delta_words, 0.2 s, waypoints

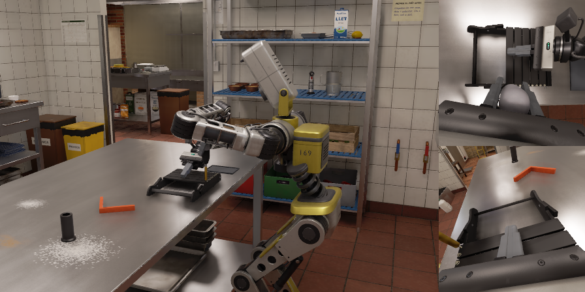R -159 593 1873, -40 47 -79, -89 0 45, 0. L -69 479 1826, -36 90 24, 55 0 83, 34. Base. Camera 653, 0 24 97, 100 1 0

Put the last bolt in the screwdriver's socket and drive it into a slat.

R right 0 tipaway 0 L down 2 close 10 B500500500
